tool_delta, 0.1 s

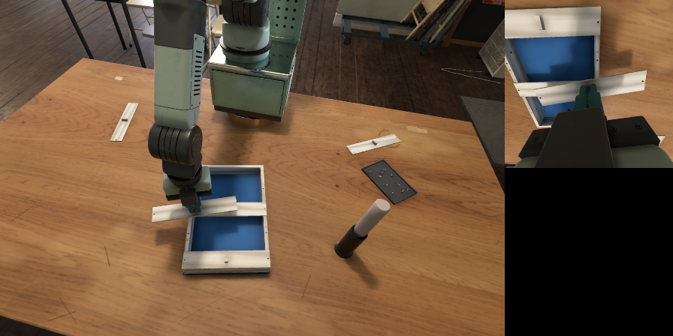R -121 550 309, 0 100 0, -98 0 -18, 7. Camera 651, 3 79 62, 100 -4 0

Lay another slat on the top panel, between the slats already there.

R531460506500500510493
